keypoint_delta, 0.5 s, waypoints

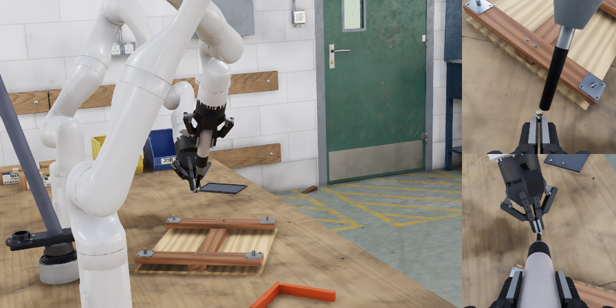R -85 321 1708, -19 82 54, 98 18 8, 32. L -130 478 1841, 16 77 -62, -89 -17 -44, 2. Camera 584, -1 21 98, 100 5 0

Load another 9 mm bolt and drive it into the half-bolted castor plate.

R500498500532506502470495497 L500498498504501501496499497
